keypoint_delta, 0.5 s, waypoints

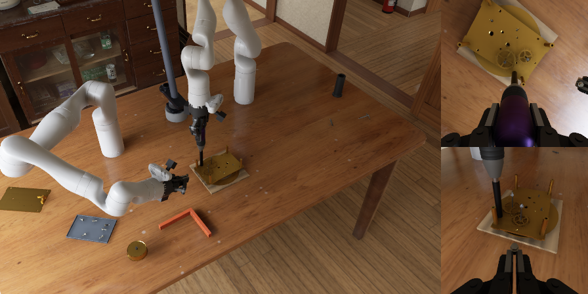R -135 1107 992, 54 49 69, 79 0 -61, 3. L -73 999 1125, -1 100 -1, -37 -2 -93, 33. Camera 1194, 0 69 72, 100 0 0

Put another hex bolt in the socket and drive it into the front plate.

R500500500504500497497500503 L499511502515501533490499471
